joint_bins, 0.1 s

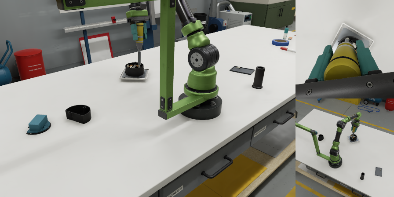R joints -6 30 -20 76 -26 114 -46, 416 -39 973, -28 10 -95, 11 99 7, 42. Camera -573 751 1269, 69 -58 -44, -65 -76 -2

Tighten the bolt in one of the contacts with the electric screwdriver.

128 128 128 129 129 127 129 86
